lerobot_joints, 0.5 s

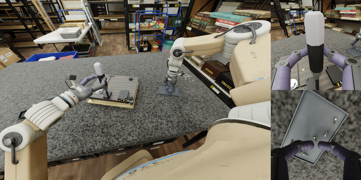R joints 118 55 -133 92 -71 10 -43, 385 -476 781, -3 -7 -100, -97 24 1, 6, tips 0 -11 130, 0 11 130. L joints 31 -6 -16 108 -52 -38 127, 489 -66 981, 57 -82 -10, -82 -57 1, 25, tips 0 21 145, 0 -21 146. Torso joints 385. Base. Head -29 46. Camera 104 -42 1255, 61 -34 -72, -49 -87 0
{"right_j1.pos": 117.6, "right_j2.pos": 55.0, "right_j3.pos": -132.6, "right_j4.pos": 91.6, "right_j5.pos": -71.1, "right_j6.pos": 10.3, "right_j7.pos": -42.6, "right_grip.pos": 5, "right_thumb_x.pos": 0.0, "right_thumb_y.pos": -11.5, "right_thumb_z.pos": 129.9, "right_index_x.pos": 0.0, "right_index_y.pos": 11.1, "right_index_z.pos": 130.4, "left_j1.pos": 31.1, "left_j2.pos": -5.9, "left_j3.pos": -16.2, "left_j4.pos": 108.1, "left_j5.pos": -51.7, "left_j6.pos": -37.7, "left_j7.pos": 127.0, "left_grip.pos": 20, "left_thumb_x.pos": 0.0, "left_thumb_y.pos": 21.0, "left_thumb_z.pos": 145.1, "left_index_x.pos": 0.0, "left_index_y.pos": -20.6, "left_index_z.pos": 146.1, "t1.pos": 384.6, "forward.pos": 0.0, "left.pos": 0.0, "turn_left.pos": 0.0, "pan.pos": -29.4, "tilt.pos": 45.6}

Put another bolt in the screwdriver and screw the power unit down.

{"right_j1.pos": 117.6, "right_j2.pos": 55.0, "right_j3.pos": -132.6, "right_j4.pos": 91.6, "right_j5.pos": -71.2, "right_j6.pos": 10.4, "right_j7.pos": -42.6, "right_grip.pos": 5, "right_thumb_x.pos": 0.0, "right_thumb_y.pos": -11.3, "right_thumb_z.pos": 129.9, "right_index_x.pos": 0.0, "right_index_y.pos": 11.2, "right_index_z.pos": 130.4, "left_j1.pos": 31.0, "left_j2.pos": -5.9, "left_j3.pos": -16.2, "left_j4.pos": 107.9, "left_j5.pos": -51.7, "left_j6.pos": -37.7, "left_j7.pos": 126.9, "left_grip.pos": 8, "left_thumb_x.pos": 0.0, "left_thumb_y.pos": -8.0, "left_thumb_z.pos": 131.3, "left_index_x.pos": 0.0, "left_index_y.pos": 23.2, "left_index_z.pos": 119.1, "t1.pos": 384.5, "forward.pos": 0.0, "left.pos": 0.0, "turn_left.pos": 0.0, "pan.pos": -29.3, "tilt.pos": 45.6}
